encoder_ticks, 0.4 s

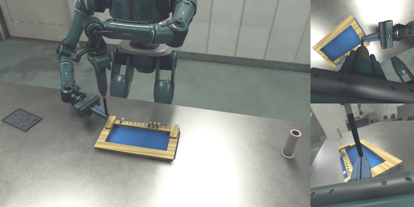R joints 25 23 -39 78 -62 41 -90, 522 -13 80, 35 93 -12, 94 -35 0, 1. L joints 86 4 -73 65 79 -104 12, 527 -6 246, -1 1 -100, -73 -69 0, 36. Torso joints 391. Base. Camera 1361 393 832, -77 -18 -61, -23 97 0
2327,2315,1601,2931,1343,2509,1028,1,3023,2095,1221,2788,2942,865,2189,36,391,0,0,2048

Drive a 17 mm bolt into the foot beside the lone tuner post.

2327,2315,1601,2932,1343,2510,1028,0,3025,2097,1217,2791,2945,867,2007,1,391,0,0,2048
